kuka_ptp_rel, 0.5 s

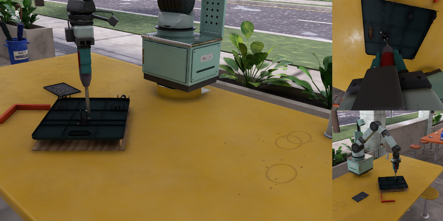R joints -12 37 -4 100 4 43 32, 494 51 214, 0 0 -100, -44 -90 0, 35. Camera 1030 854 479, -69 -61 -39, -67 74 2

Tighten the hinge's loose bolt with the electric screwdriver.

PTP_REL {A1 0.01, A2 0.44, A3 0.02, A4 0.10, A5 0.06, A6 -0.53, A7 -0.03}
GRIP(25.4)
